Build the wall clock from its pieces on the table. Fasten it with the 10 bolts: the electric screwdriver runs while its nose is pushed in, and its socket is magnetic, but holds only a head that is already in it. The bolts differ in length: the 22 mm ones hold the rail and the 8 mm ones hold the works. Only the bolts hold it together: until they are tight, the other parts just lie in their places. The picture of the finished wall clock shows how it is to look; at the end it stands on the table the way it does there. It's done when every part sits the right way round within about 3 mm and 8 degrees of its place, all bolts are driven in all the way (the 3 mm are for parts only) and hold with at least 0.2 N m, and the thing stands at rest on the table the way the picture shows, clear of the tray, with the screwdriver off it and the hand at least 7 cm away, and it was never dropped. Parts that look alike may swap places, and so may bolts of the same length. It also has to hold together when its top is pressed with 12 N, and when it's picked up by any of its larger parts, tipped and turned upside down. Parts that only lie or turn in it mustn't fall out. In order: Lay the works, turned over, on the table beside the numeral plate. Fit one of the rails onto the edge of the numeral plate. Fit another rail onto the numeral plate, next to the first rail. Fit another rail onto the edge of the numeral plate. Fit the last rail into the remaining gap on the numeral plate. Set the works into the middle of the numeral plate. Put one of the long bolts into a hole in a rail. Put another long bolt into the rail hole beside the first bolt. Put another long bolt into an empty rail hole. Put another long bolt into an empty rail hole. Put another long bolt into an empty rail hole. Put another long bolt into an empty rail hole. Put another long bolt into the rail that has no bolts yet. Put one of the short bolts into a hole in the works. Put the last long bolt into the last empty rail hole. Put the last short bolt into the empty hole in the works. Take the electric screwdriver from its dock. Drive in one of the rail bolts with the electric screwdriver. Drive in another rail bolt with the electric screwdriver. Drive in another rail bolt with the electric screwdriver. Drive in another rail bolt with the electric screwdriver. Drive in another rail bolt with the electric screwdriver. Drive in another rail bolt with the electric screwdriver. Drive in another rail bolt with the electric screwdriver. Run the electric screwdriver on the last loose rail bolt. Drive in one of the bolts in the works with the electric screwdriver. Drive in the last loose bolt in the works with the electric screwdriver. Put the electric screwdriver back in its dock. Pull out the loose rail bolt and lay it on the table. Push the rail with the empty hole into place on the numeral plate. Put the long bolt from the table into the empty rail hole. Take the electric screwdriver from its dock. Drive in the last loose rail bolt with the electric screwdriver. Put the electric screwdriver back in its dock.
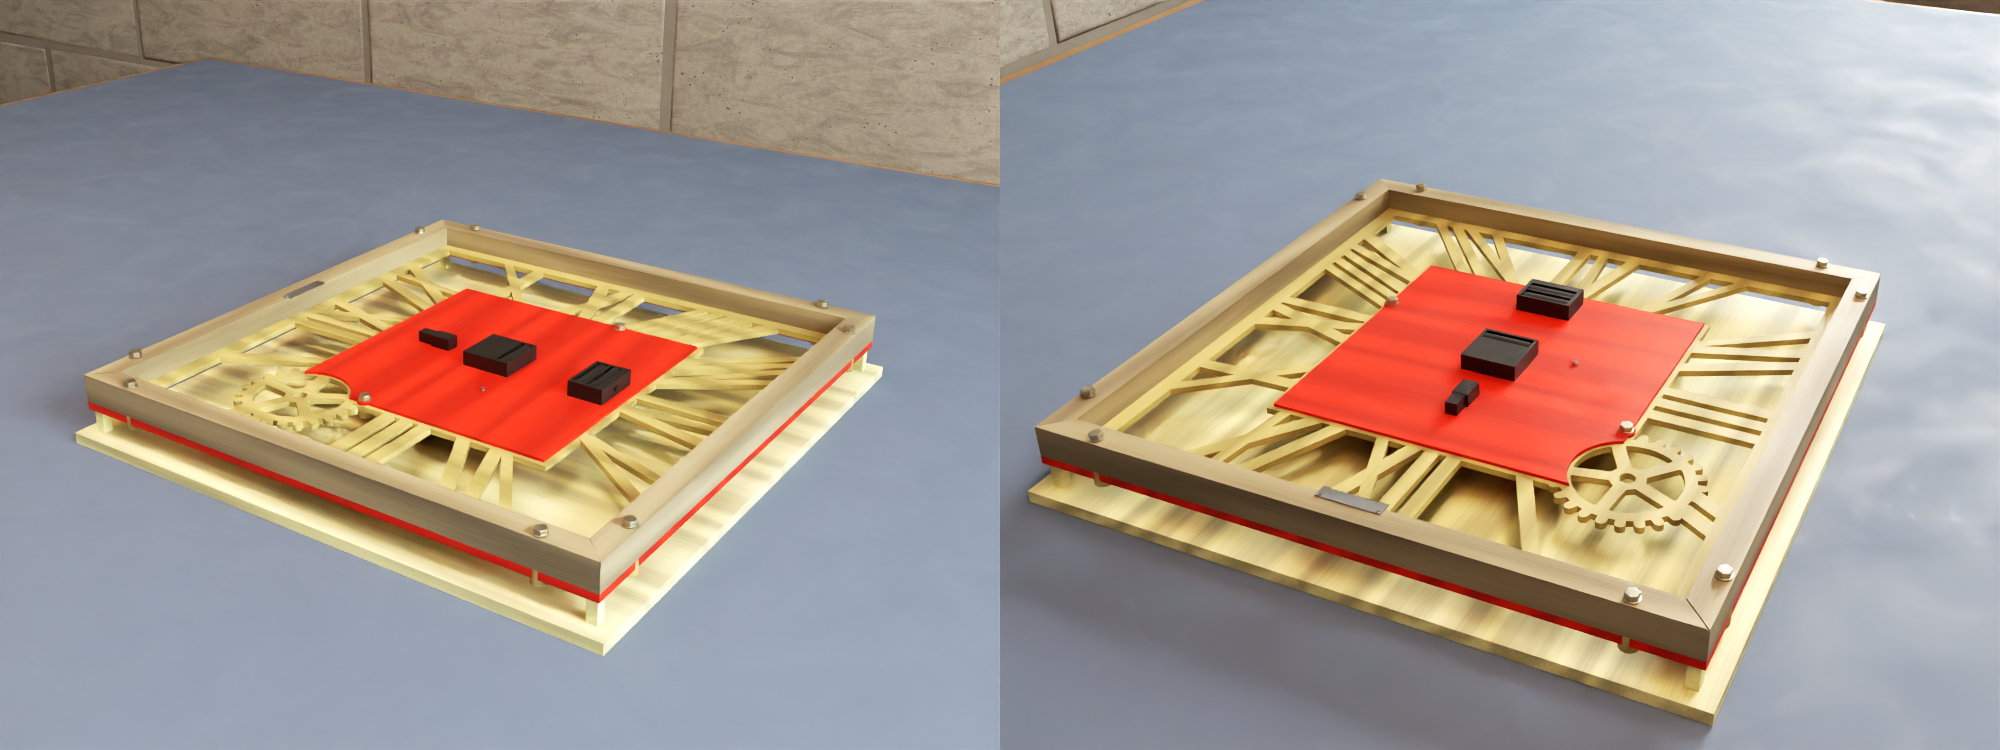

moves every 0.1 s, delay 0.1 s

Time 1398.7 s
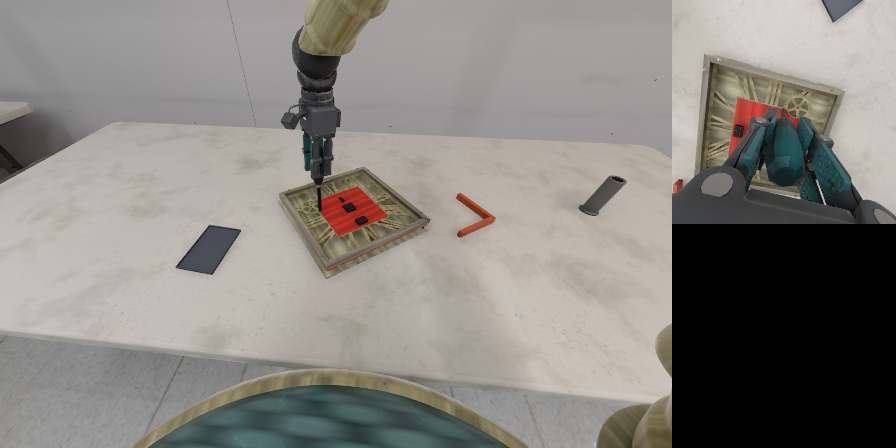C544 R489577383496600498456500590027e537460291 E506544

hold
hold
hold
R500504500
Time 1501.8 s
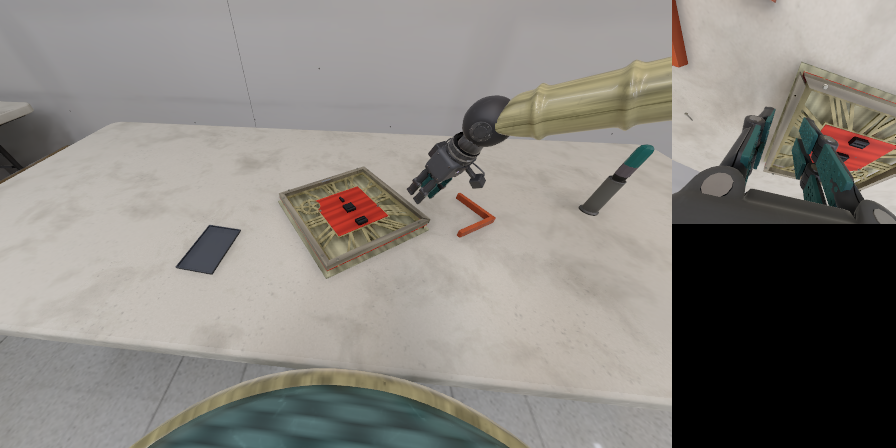C544 R556597380482593532412500452035e639490282 E506544

R498516498
hold
R499501500500500500500
hold
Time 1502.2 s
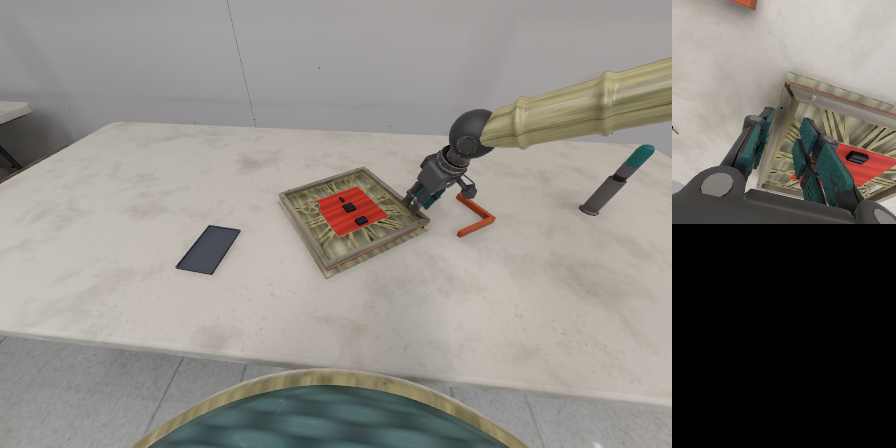C544 R555602379483594530412500452035e637490284 E506544

R500500500
hold
hold
hold
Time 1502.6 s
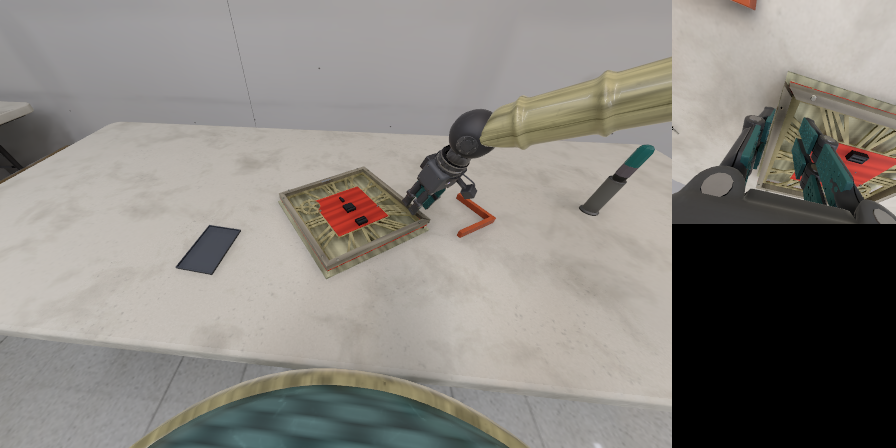C544 R555602379483594530412500452035e637490284 E506544

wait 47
R500502500
R500504500
R501505500
R501505500
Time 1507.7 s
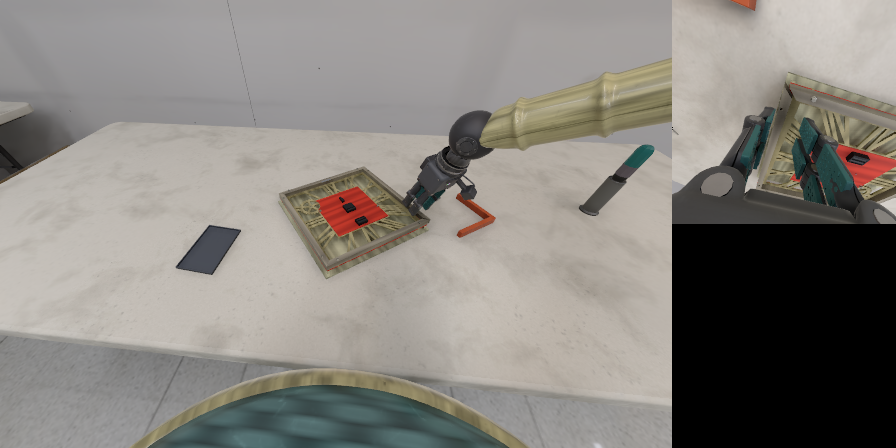C544 R555603379483594530412500452035e636491285 E506544

R500505500
R499505500
R500505501
R500505501
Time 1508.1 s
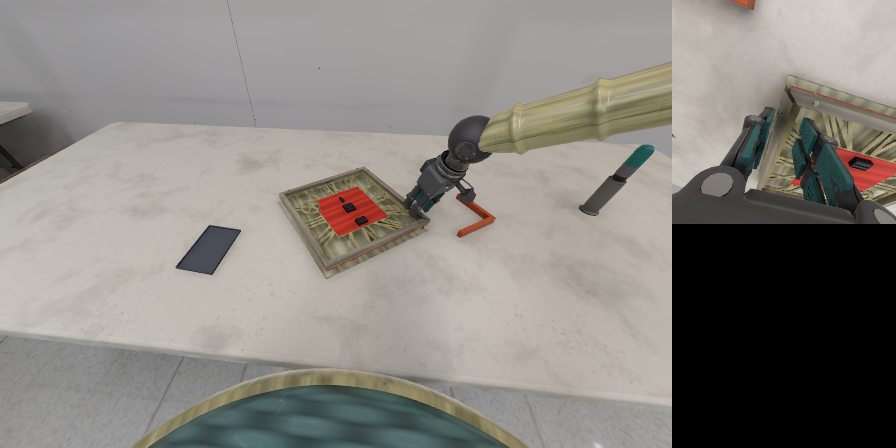C544 R555606379483594530412500452035e636491286 E506544

R500505500
R500505500
R500504500
R500504500
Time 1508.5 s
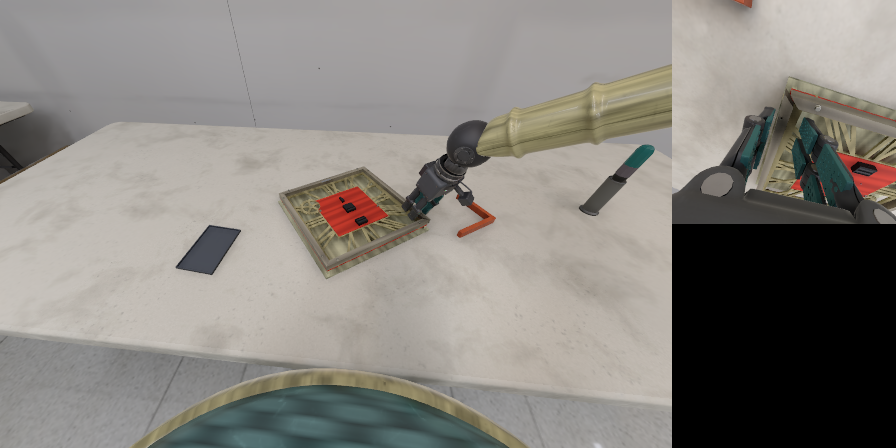C544 R555608379483594530412500452035e636491287 E506544

R500503500
Re503503501
hold
hold
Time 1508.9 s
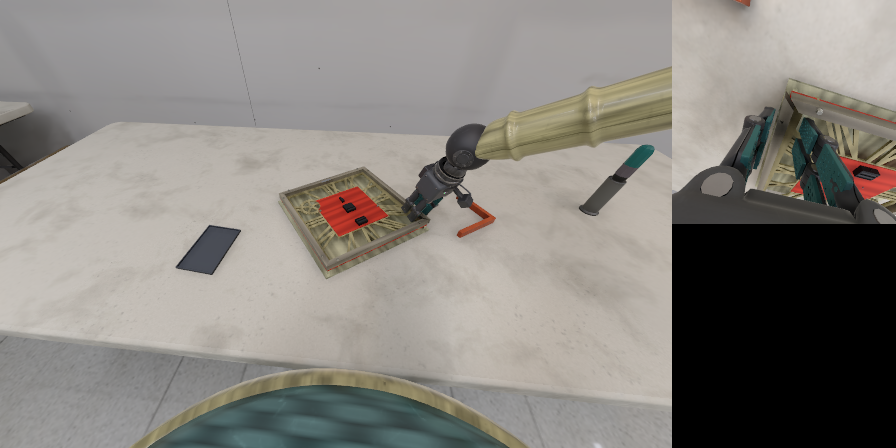C544 R555609379483594530412500452035e636492288 E506544

hold
hold
hold
hold
hold
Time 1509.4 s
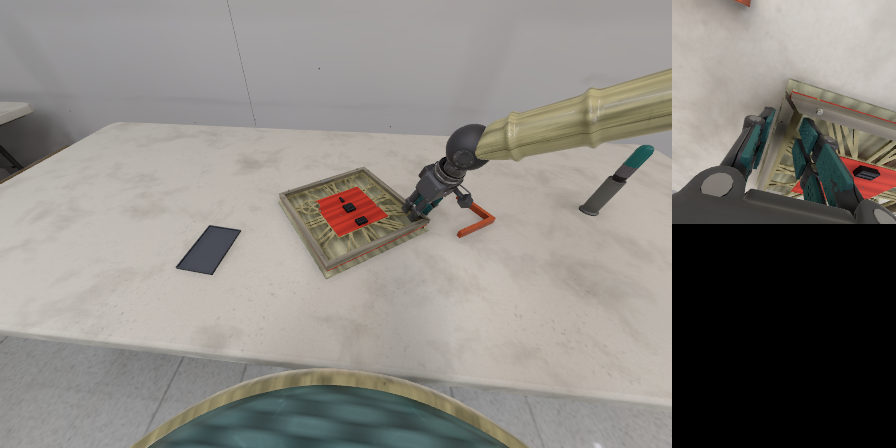C544 R555609379483594530412500452035e636492288 E506544

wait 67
R499500500500500500493
hold
R499500499
hold
hold
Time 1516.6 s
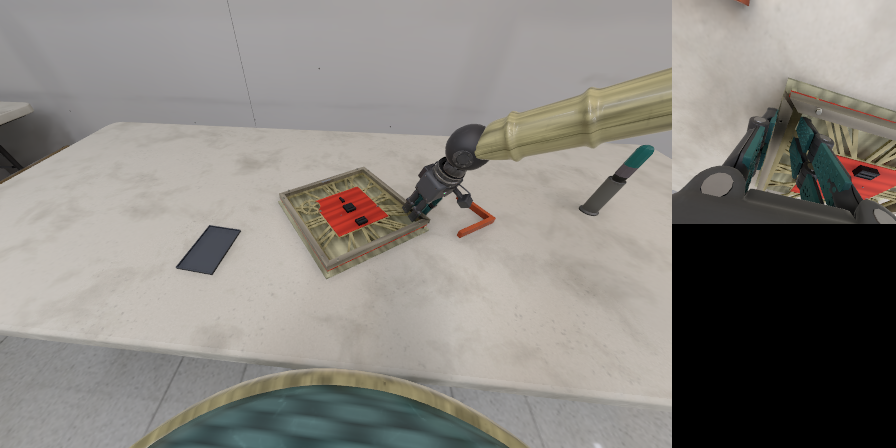C544 R555609379483594530412499452028e636492288 E506544

R500500500500500500497
hold
R499500500
hold
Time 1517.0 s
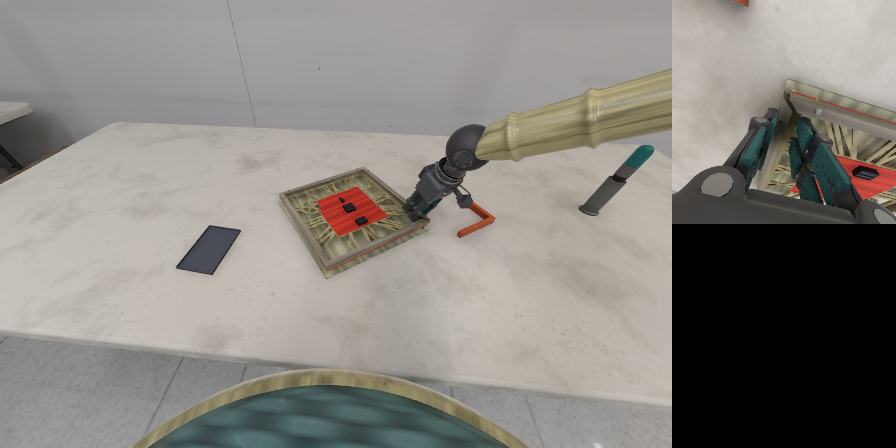C544 R555609379483594530412499452027e636492288 E506544

R499500500500500500495
hold
R499501500
hold
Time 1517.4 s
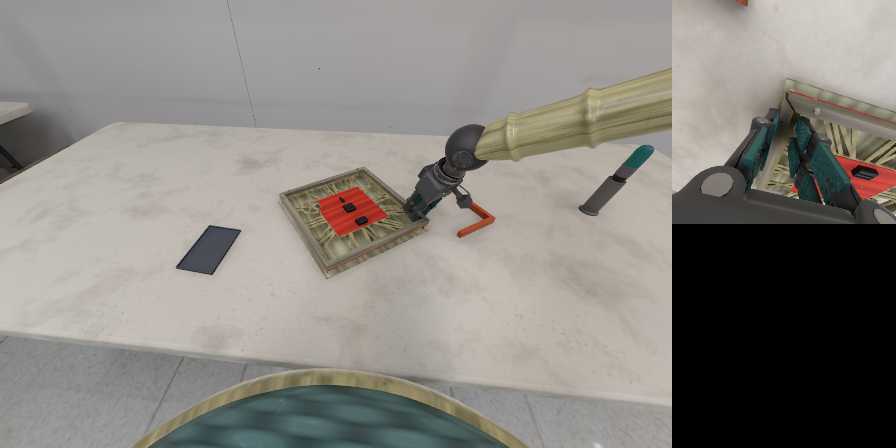C544 R555609379483594530412499452024e636492288 E506544

hold
R498501499
R498501499500500500494
hold
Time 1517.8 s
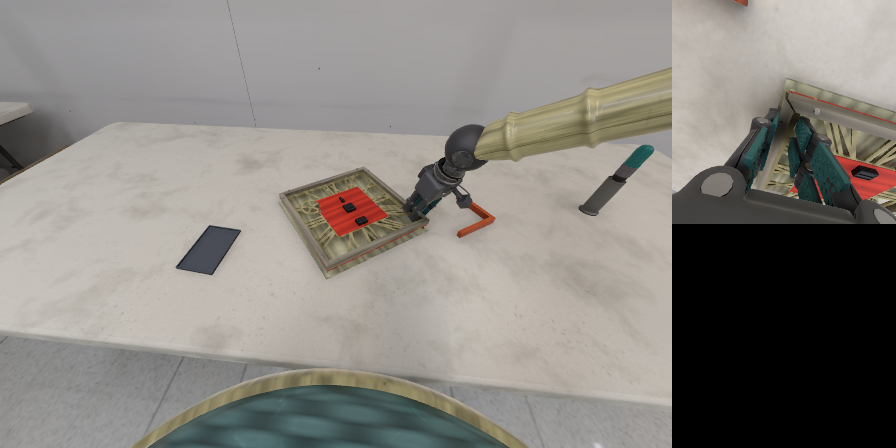C544 R555609379484594530412500452023e635492288 E506544

hold
hold
hold
hold
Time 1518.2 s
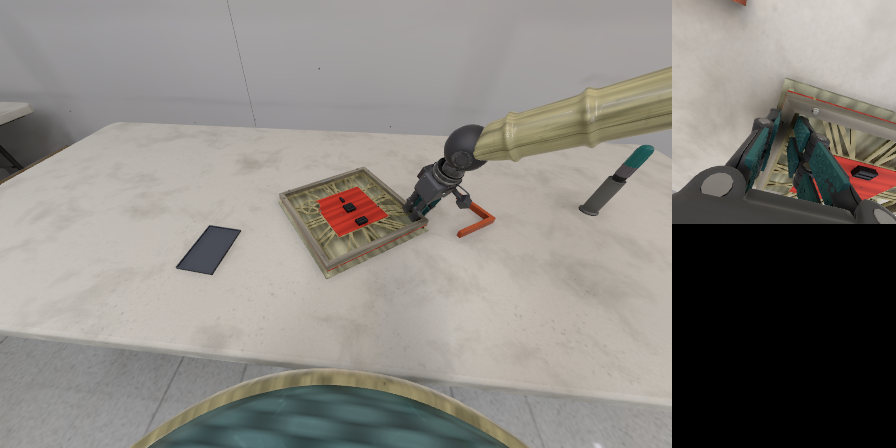C544 R555609379484594530412500452021e635491288 E506544

R499501500500500500507
hold
hold
hold
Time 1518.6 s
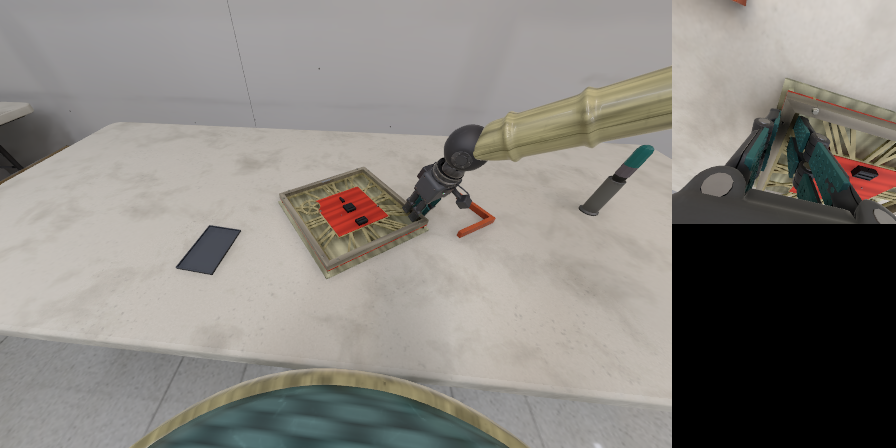C544 R555609379484594530412500452021e635491288 E506544

hold
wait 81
R499501500500500501515
R499501500500500501508
hold
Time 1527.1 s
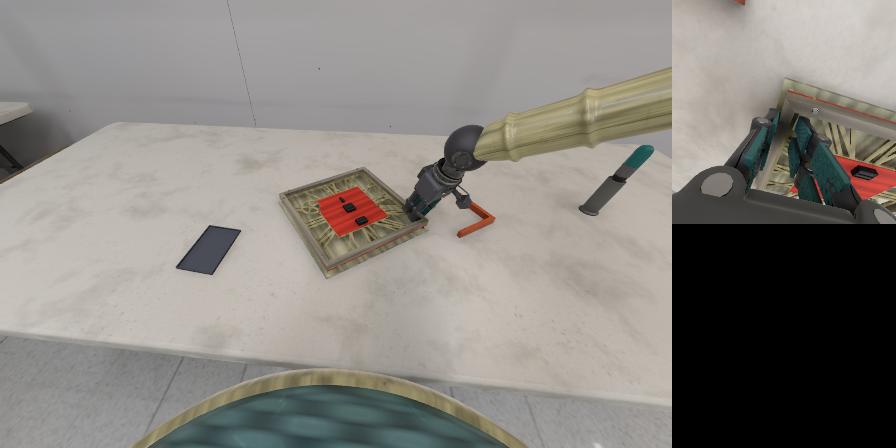C544 R554609379483594530412499452036e635492288 E506544

hold
hold
hold
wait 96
R500496500
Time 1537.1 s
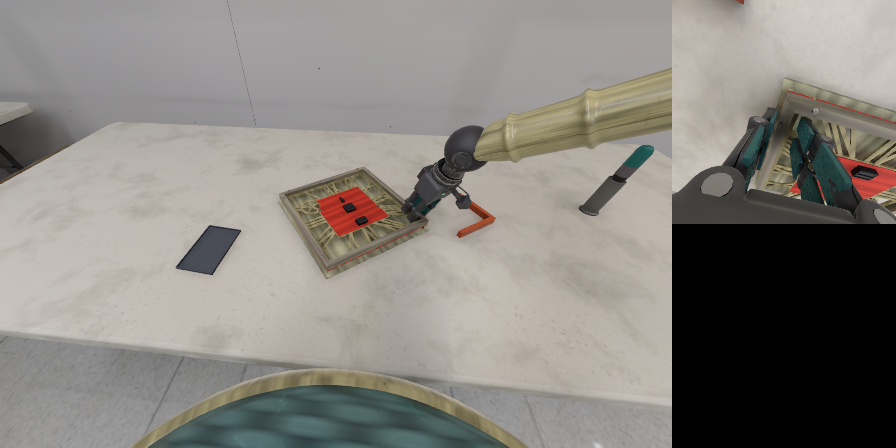C544 R554609379483594530412499452029e636492288 E506544

R500488501
R500479501
R500473500e506496486
R504474505502498502484
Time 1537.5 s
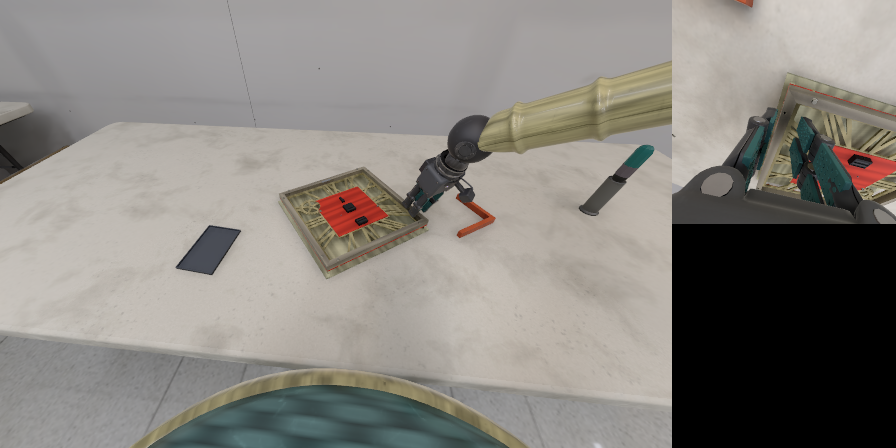C544 R555602379483594530412499452029e637490284 E506544

R512482520504494506500
R519489533507491510500e538541496
R522494539508489512500
R521495539509489512500
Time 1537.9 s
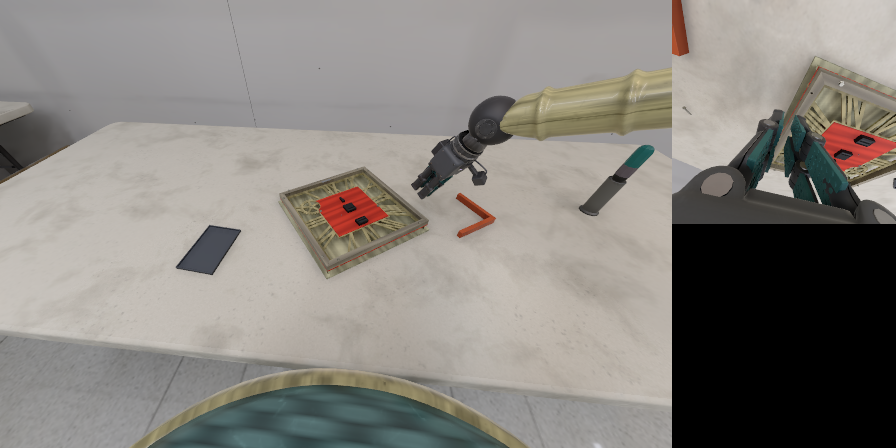C544 R562596391468588535419493442013e650505281 E506544

R519495540510490511500
R519495542511491511500e525551505
R521496541511491512500
R523497540512491512500
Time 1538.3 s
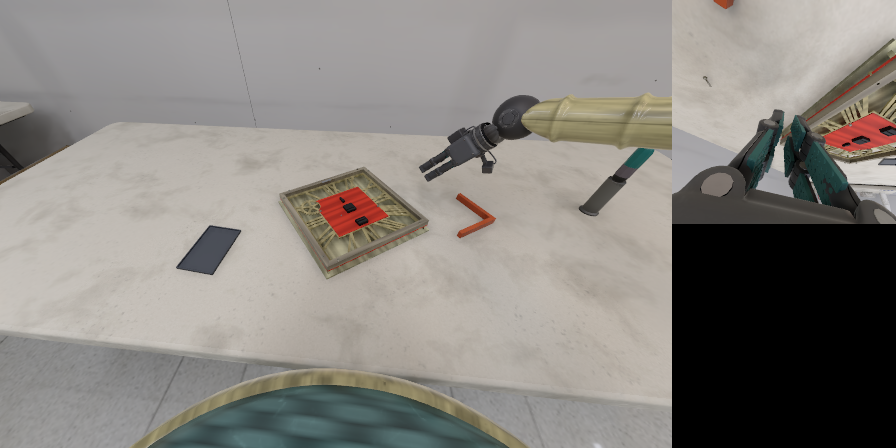C544 R571593408449576541430490430013e661526283 E506544

R523497539513491511500
R522496540513492511500
R522496543513493511500
R522497542513494511500
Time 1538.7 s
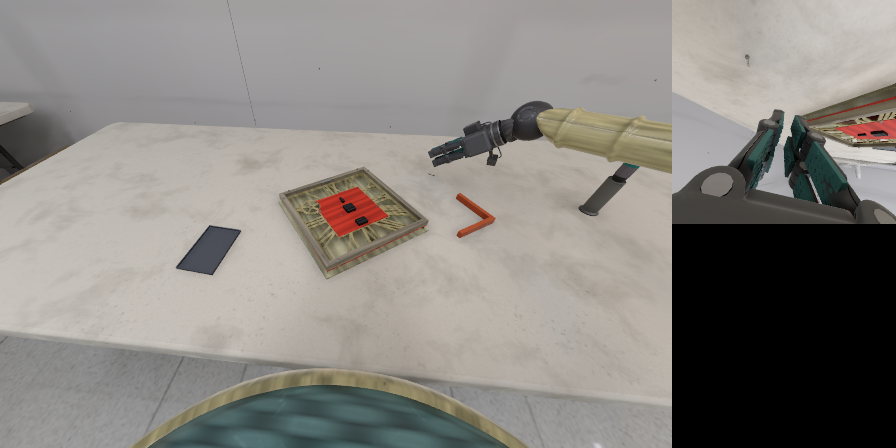C544 R581592425433559545440494420013e665545288 E506544

R520499538513494510500
R515504528511496508500
R506512515506498505500e499528507
R500513504
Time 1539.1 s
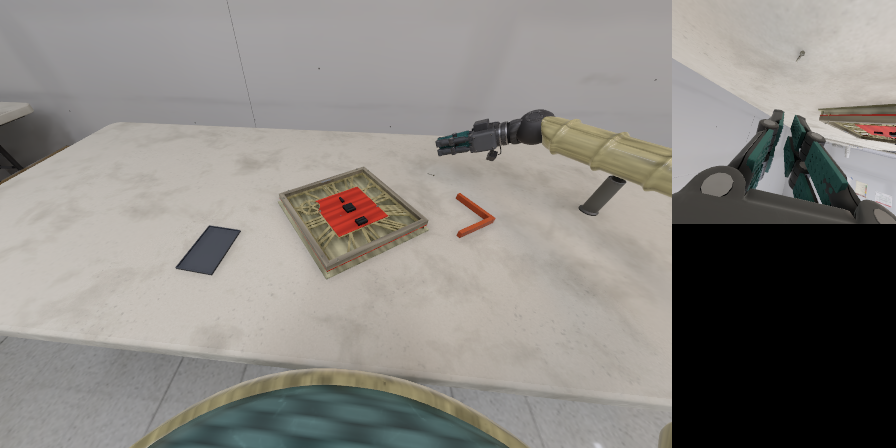C544 R588593437424544548447499416013e664559294 E506544

R498508500
hold
hold
hold
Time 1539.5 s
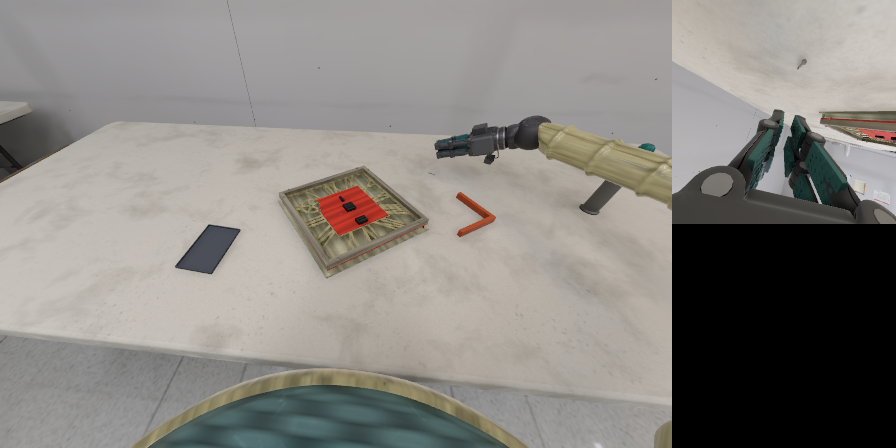C544 R588595437424544548446499416013e664560294 E506544

hold
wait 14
R500501500
R501507500500502500500
R501514499500503500500
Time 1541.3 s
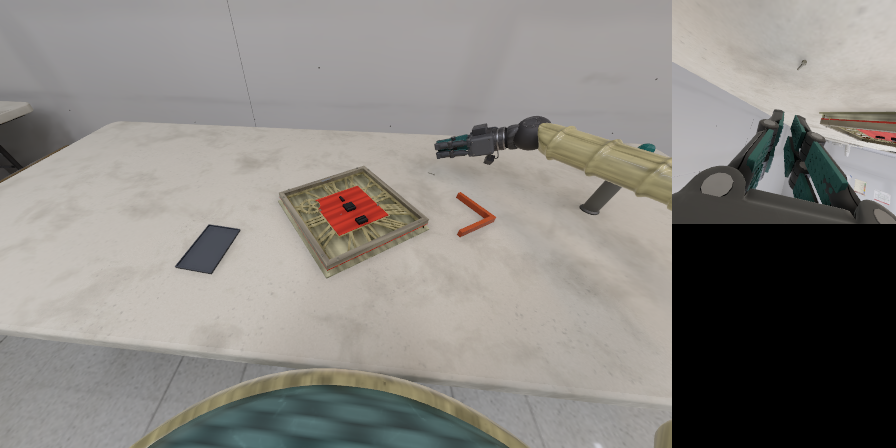C544 R588596437425544549445499416013e665561294 E506544

R500521498500504500500
R500523498500505500500
R500520499500504500500
R501513499501503500500
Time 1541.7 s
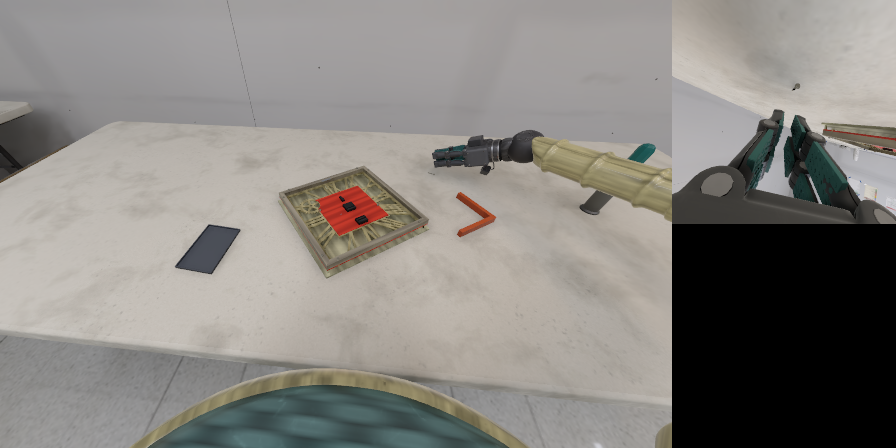C544 R588605437428543553440499420013e666563292 E506544

hold
hold
R499499500
hold
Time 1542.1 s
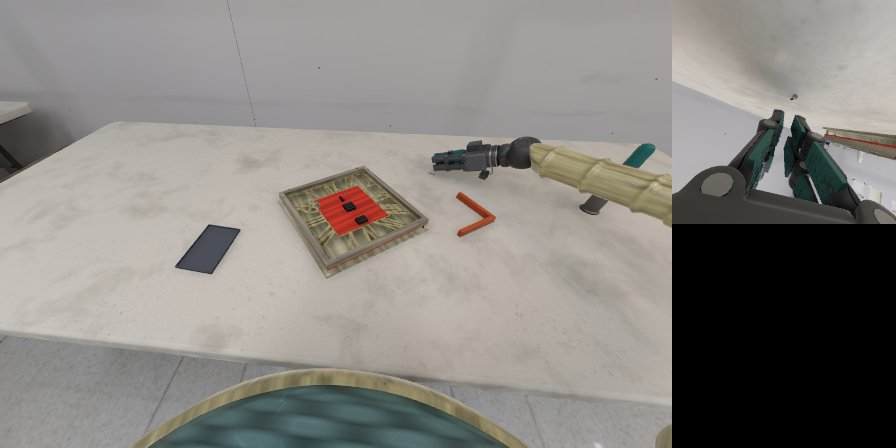C544 R588607436428543555439500421013e666564291 E506544

hold
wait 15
R499503500500502500500
R499508499499504500500
R499511499500505499500
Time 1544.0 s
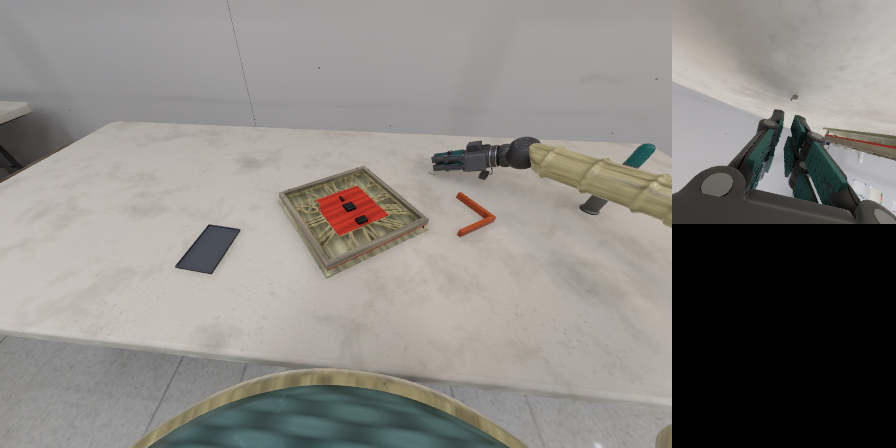C544 R588608436429543556438500422013e666564291 E506544

R499510500500504499500
R499508500500503500500
R500507500
hold
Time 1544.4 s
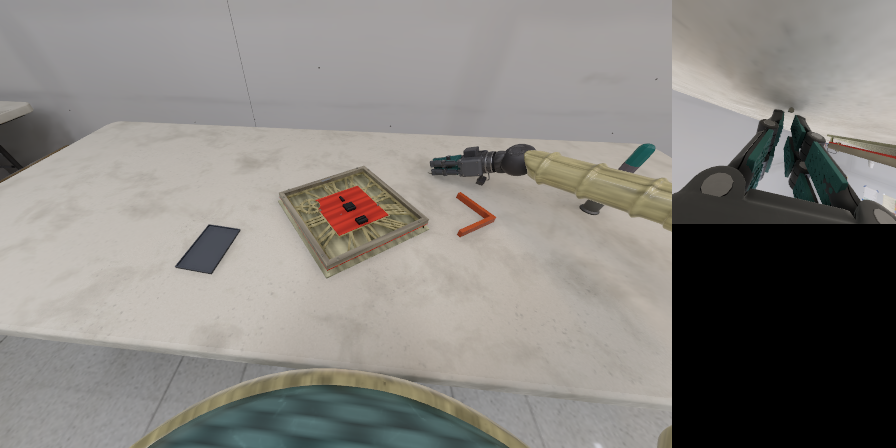C544 R588612436433544560434500425013e667564291 E506544

R500501500
hold
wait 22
R498499500
hold
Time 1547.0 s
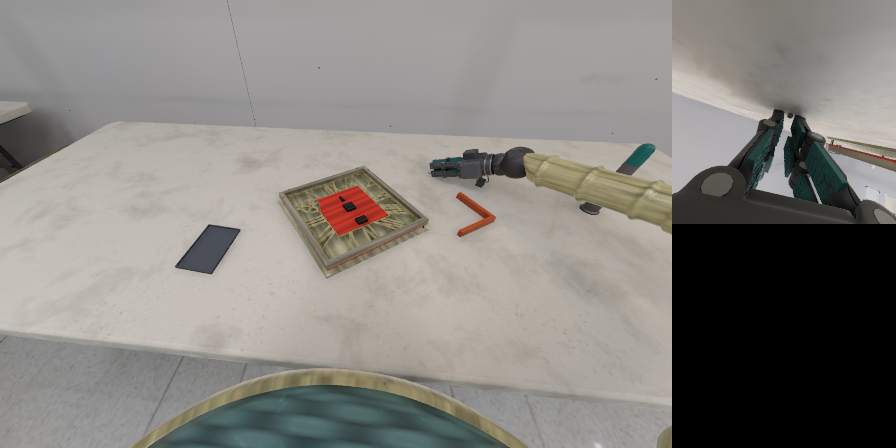C544 R588613436433544560434500425013e666564291 E506544

R498499500
hold
hold
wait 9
R499500500500500500487
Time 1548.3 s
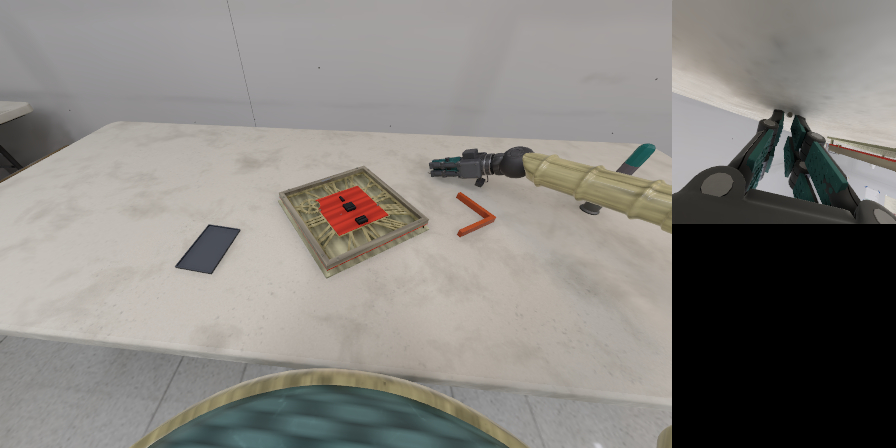C544 R588613436433544560434500425013e666564291 E506544

hold
hold
hold
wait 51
R499497500
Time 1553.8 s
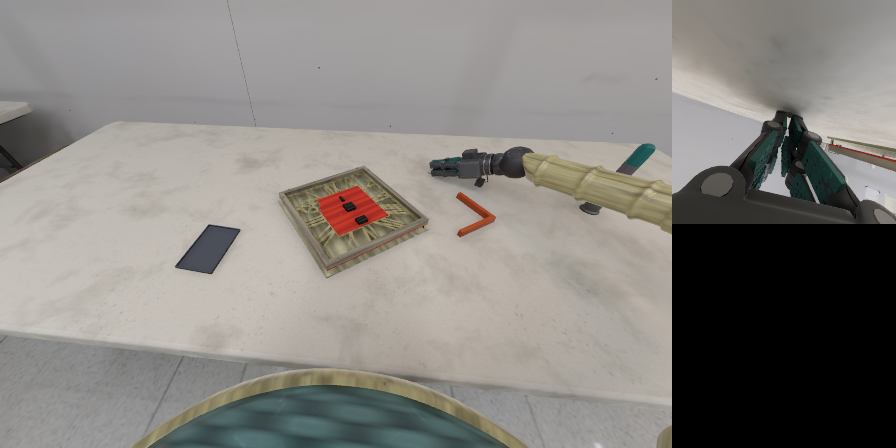C544 R588613436433544560434500425006e666564291 E506544

R499489499
R498480497499500500500
R497473494495501500500
R495473491491502500500
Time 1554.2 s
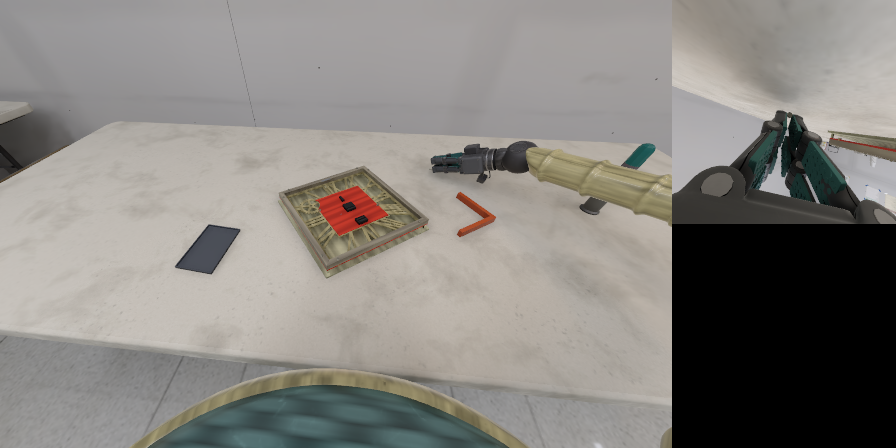C544 R587605435433545559433497426006e666558290 E506544

R493482488486504501500e496469499
R492493485482505501500
R492498483481505501500
R492497483482506500500
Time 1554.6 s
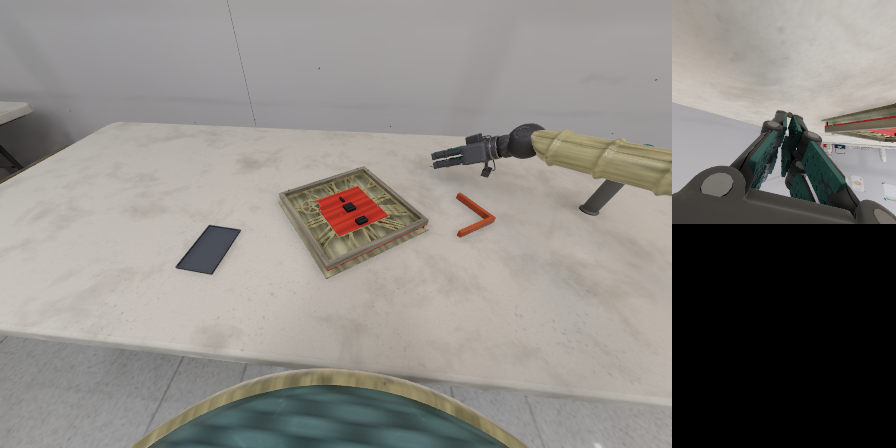C544 R584601429435556552428479433006e664545289 E506544

R492496483482506499500
R492497483482507499500
R492498483482507499500
R492497482482508499500
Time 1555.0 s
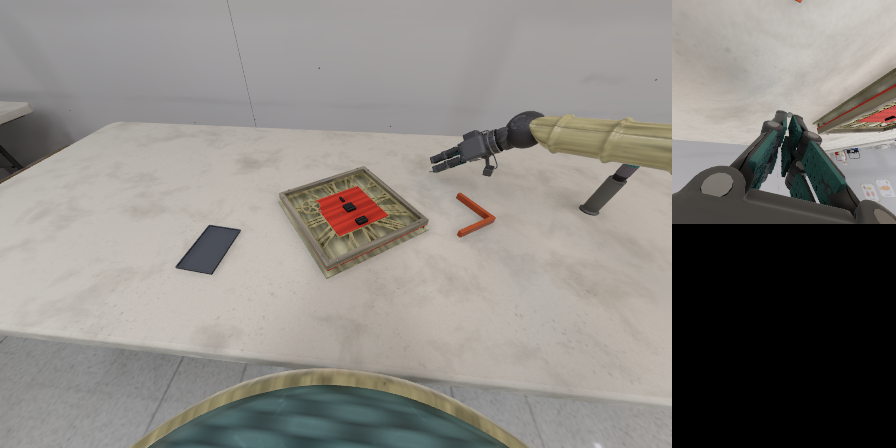C544 R581600422440569542422463449006e660532290 E506544

R492497482482508499500e488474503
R491497483482508498500
R491497484483508498500
R491497484483509497500
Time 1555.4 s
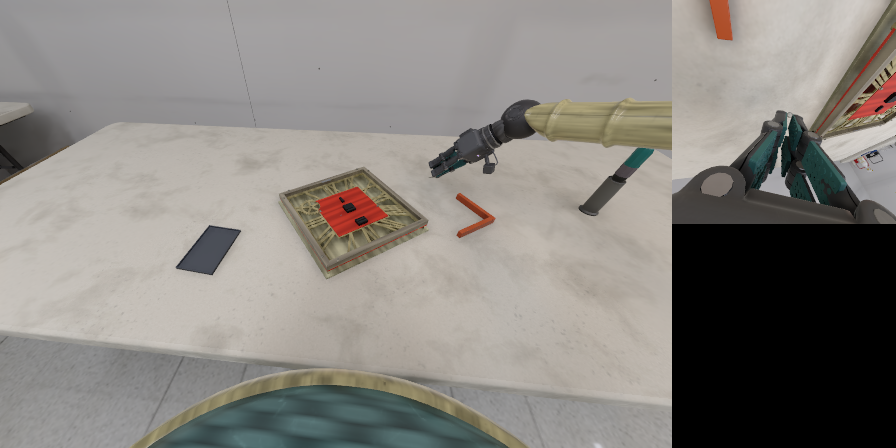C544 R578600414446579530417454470006e654521291 E506544

R492497484483509497500
R492497484483509497500
R492497483484510496500
R492497482484510495500e481478504
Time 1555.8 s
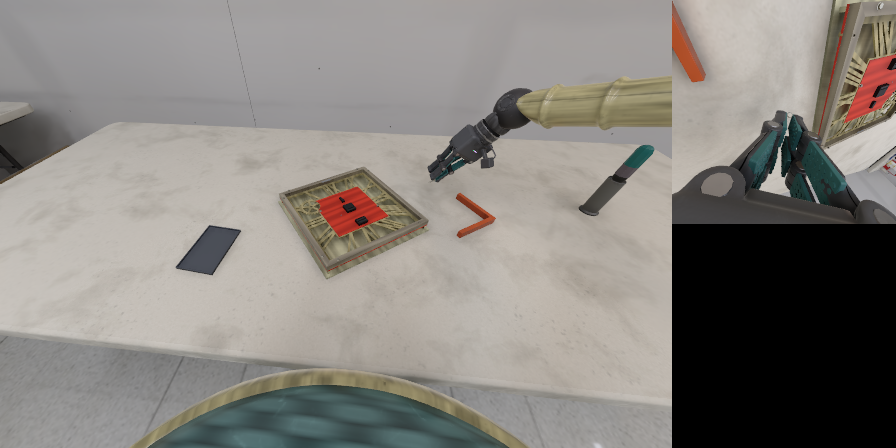C544 R575598407453586517412453495006e646509293 E506544

R492496483484510495500
R493496484485510495500
R493497483485510495500
R492496483485511494500
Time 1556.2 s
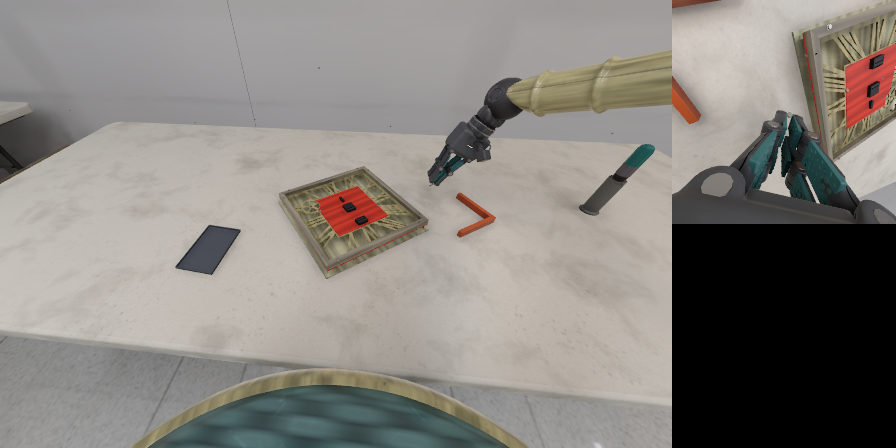C544 R572597400460592503410460519006e638500295 E506544

R491496483485511494500
R490496484486511493500
R490496483486511493500
R491497483486510492500
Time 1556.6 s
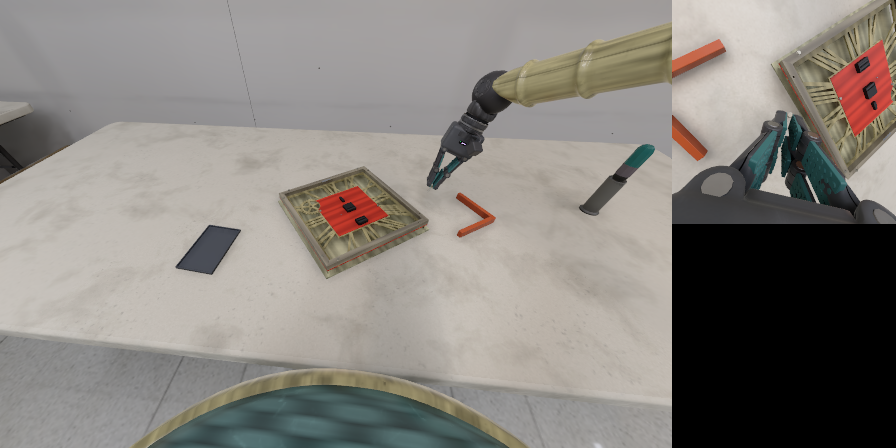C544 R568595393468594489412475541006e627491297 E506544

R492497483486510492500
R492499484487511492500e476486508
R492506485489510492500
R493514488491508493500
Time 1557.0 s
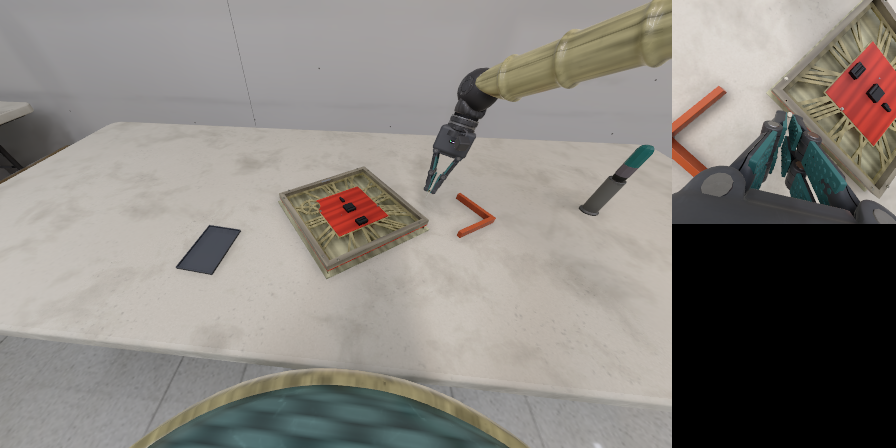C544 R565596386477594476418494558006e616485301 E506544

R495519493494504496500
R498518498
R500511499500500500500
hold
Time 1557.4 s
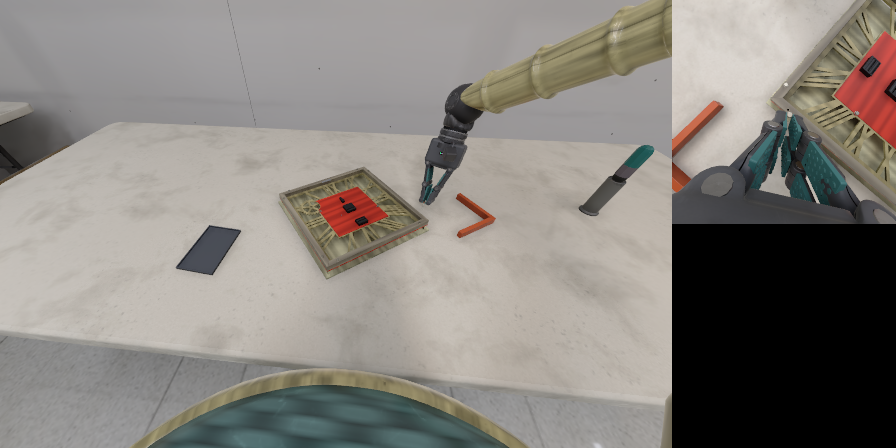C544 R563603384479593471421501561006e613486304 E506544

hold
hold
hold
hold
hold
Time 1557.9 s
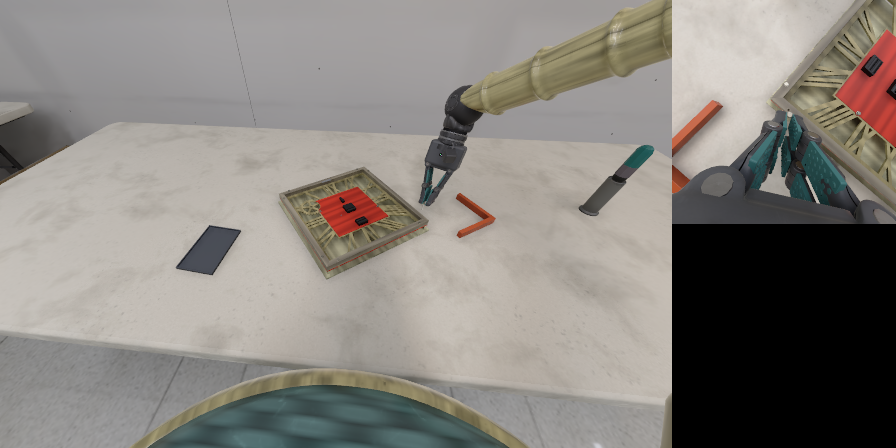C544 R563603384479594472420500561006e613486304 E506544

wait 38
R498500498
R496502495
R496503494
R498503496
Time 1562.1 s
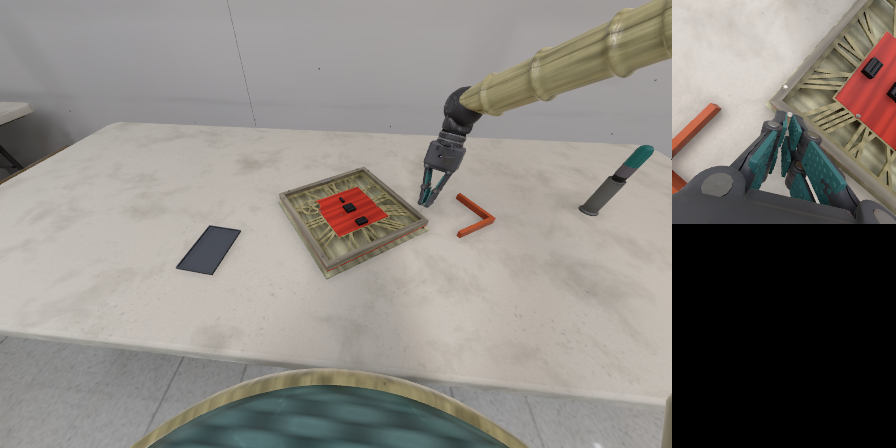C544 R562604382479594472420500561006e613485304 E506544

hold
R500501499
hold
hold
hold
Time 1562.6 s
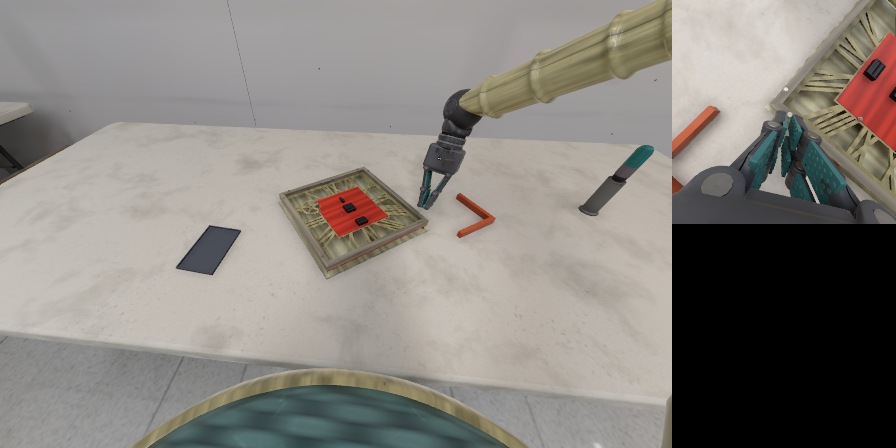C544 R562604382479594472420500561006e613485304 E506544

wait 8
R499500501
R500501501e503503501
R500501501
R500501501
hold
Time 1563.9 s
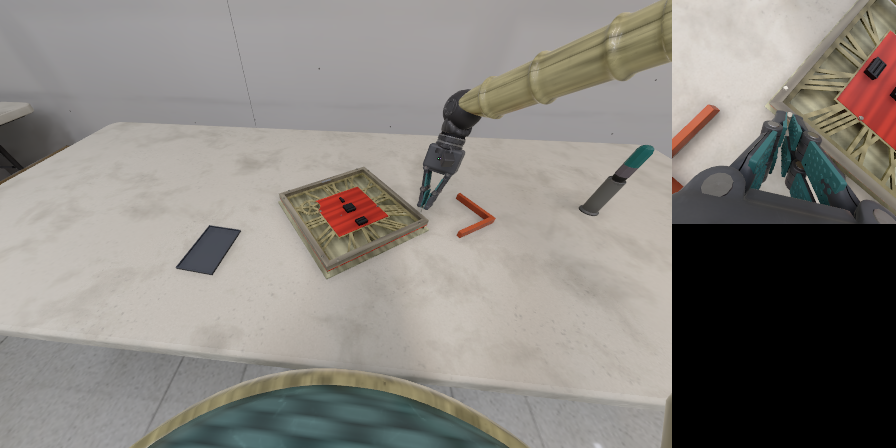C544 R562605382479594472420500561006e613486304 E506544

R499500500
hold
R500501499
hold
R500500500
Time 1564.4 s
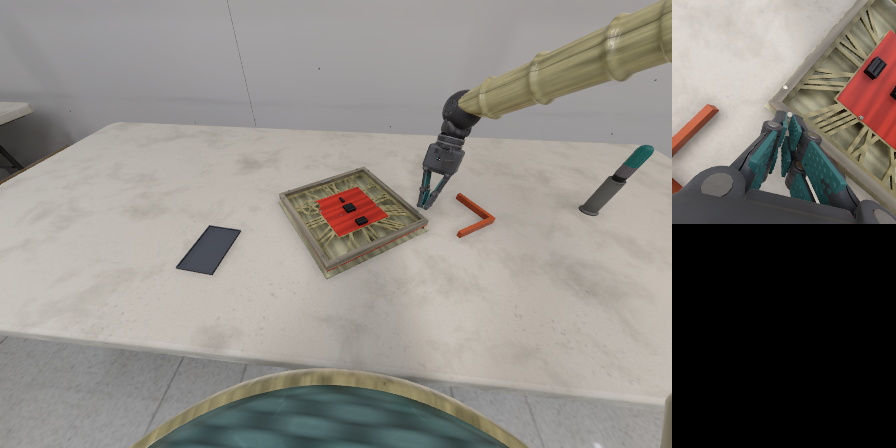C544 R562605382479594472420500561006e613486305 E506544

hold
hold
hold
hold
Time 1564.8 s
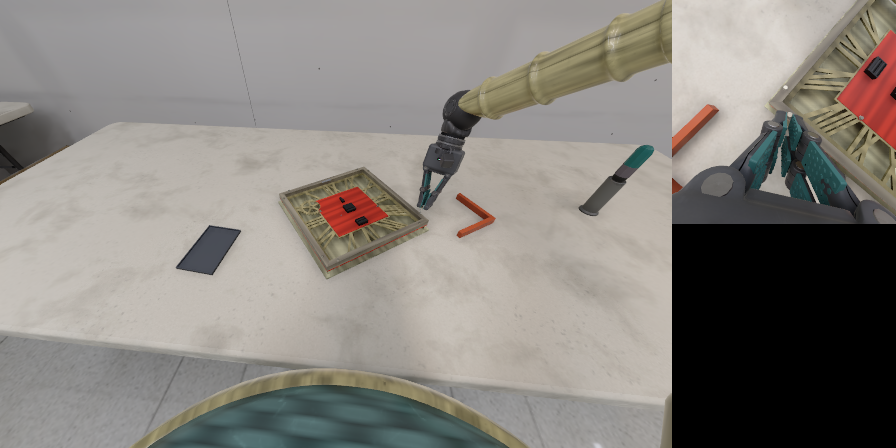C544 R562605382479594472420500561006e613486305 E506544

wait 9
R499499499
hold
R499498500
hold
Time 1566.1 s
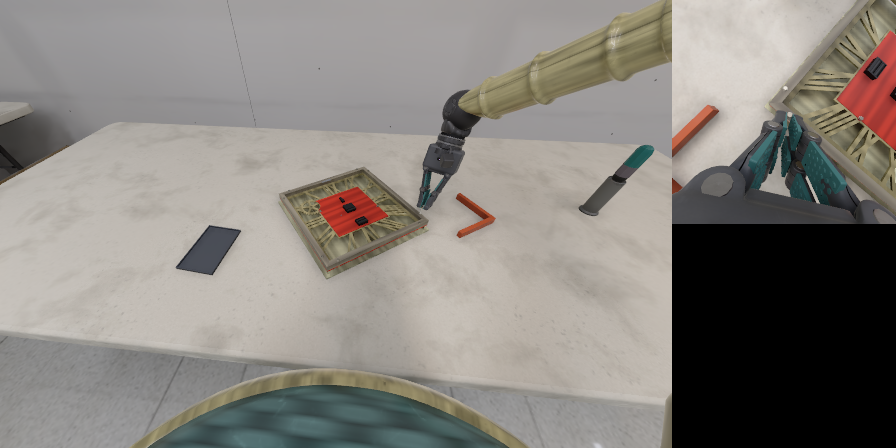C544 R562605382479594472420500561006e613486304 E506544

hold
R500499500
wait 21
R499501500
R499502499
